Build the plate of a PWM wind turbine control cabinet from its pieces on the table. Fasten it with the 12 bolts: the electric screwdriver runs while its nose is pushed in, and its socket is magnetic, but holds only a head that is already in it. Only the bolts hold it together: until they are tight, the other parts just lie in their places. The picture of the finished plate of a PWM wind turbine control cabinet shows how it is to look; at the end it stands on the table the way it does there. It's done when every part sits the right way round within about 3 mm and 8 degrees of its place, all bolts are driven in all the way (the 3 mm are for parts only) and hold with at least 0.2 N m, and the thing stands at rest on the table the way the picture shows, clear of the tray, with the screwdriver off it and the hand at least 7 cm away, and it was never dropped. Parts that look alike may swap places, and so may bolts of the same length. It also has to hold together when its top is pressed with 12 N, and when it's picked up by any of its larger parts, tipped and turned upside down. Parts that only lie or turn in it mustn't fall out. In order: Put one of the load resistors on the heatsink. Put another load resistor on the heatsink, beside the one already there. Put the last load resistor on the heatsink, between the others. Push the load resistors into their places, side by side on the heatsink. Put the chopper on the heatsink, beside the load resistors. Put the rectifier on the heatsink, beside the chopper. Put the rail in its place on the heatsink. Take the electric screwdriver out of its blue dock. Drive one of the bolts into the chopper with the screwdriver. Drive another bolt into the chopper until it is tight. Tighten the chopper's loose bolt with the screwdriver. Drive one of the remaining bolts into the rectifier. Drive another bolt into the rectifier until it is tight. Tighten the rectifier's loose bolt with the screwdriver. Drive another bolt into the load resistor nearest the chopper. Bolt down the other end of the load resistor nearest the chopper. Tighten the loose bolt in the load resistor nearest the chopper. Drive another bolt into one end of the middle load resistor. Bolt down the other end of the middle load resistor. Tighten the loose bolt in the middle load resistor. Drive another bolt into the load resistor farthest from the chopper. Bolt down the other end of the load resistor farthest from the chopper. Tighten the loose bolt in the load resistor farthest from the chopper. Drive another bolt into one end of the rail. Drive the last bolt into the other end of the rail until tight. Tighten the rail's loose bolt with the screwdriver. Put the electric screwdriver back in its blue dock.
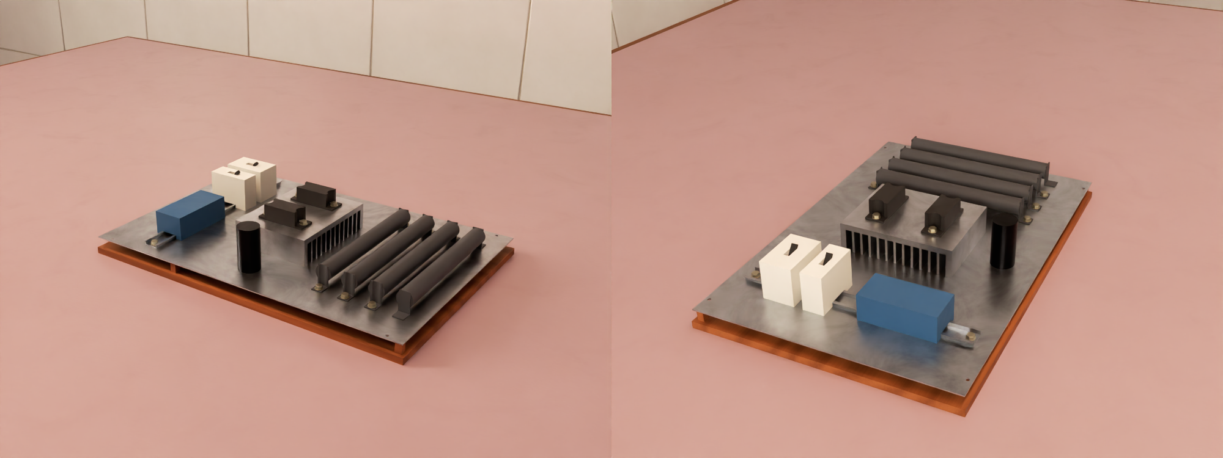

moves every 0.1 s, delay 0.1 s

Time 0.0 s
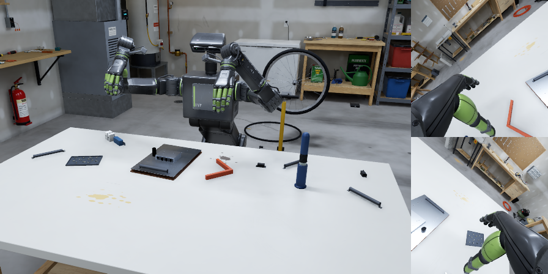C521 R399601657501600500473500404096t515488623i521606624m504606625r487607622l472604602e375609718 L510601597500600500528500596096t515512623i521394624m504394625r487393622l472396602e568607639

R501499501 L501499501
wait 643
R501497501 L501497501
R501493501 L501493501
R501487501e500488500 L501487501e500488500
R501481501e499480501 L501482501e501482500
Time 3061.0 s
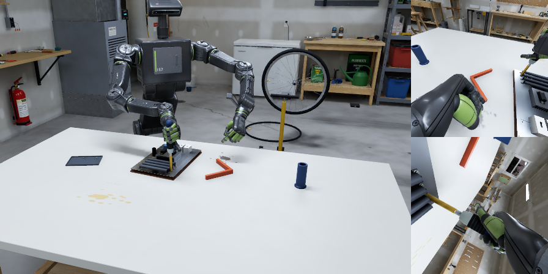C521 R452639588455526415589505454000t565596578i521530570m505529561r489528556l473537570e388616679 L518656639437577492475489596000t521456580i517453624m506456574r490460566l478462560e547594740

hold
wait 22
R500499501
R500500501
R499501501
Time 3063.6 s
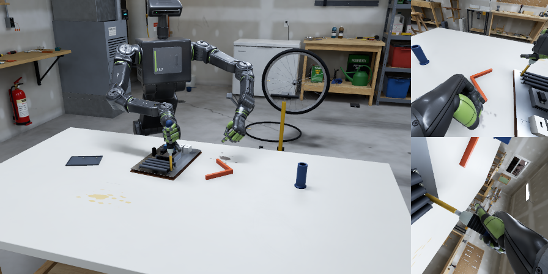C521 R452639588455526415589505454000t565596578i521530570m505529561r489528556l473537570e388616678 L518656639437577492475490596000t521456580i517453624m506456574r490460566l478462560e547594740

R499502501
R499503501
R499504501
hold
hold
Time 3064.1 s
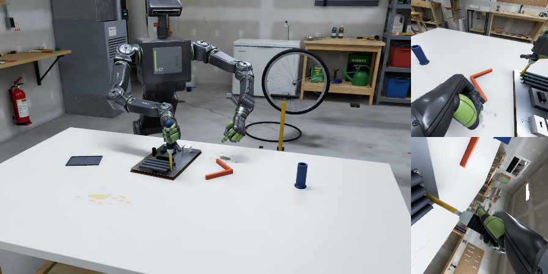C521 R452639588455527415589505454000t565597578i521530570m505529561r489528556l473537570e388616679 L518656639437577492475490596000t521456580i517453624m506456574r490460566l478462560e547594740

R500503500r500501497
hold
R499503501
hold
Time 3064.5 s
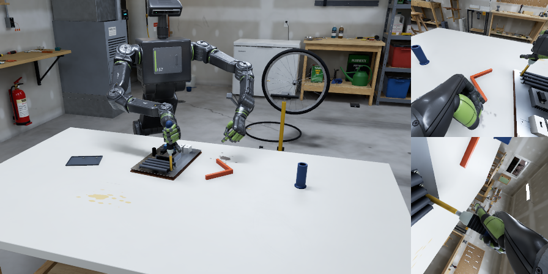C521 R452639588455527415589505454000t565596578i521530570m505529561r489528555l473537570e389616679 L518656639437577492475490596000t521456580i517453624m506456574r490460566l478462560e547594740

hold
R499503501
hold
hold
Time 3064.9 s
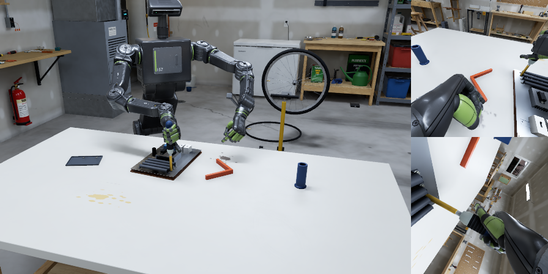C521 R452639588455527415589505454000t565596578i521530570m505529561r489528555l473537570e388616679 L518656639437577492475490596000t521456580i517453624m506456574r490460566l478462560e547594740

R499504502
hold
R499504501
hold
